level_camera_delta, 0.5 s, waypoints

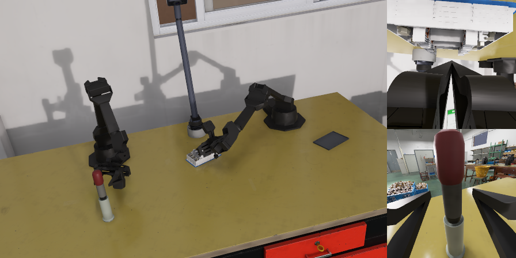R -451 937 1301, -24 1 -97, -97 0 24, 60. L -60 1025 1650, -49 47 73, -83 0 -56, 0. Camera 1095, -5 49 87, 99 10 0

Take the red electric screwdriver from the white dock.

R496501482500500500500 L500500500
